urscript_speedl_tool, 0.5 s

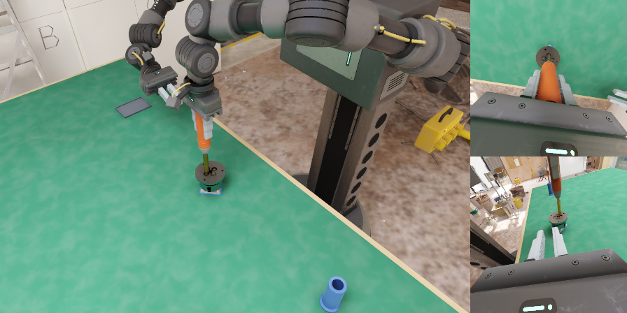R -182 647 887, 61 29 -74, -77 -1 -64, 17. L -82 595 693, 0 100 0, -62 0 78, 33. Base. Camera 827, 0 71 71, 100 0 0

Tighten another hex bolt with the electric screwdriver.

speedl(in_tool([0.000, 0.000, 0.000, 0.00, 0.00, 0.00]), a=5) # right
rq_move(217) # right
speedl(in_tool([-0.024, 0.024, 0.000, 0.00, 0.00, 0.00]), a=5) # left
rq_move(255) # left
set_base([0.000, 0.000, 0.000])
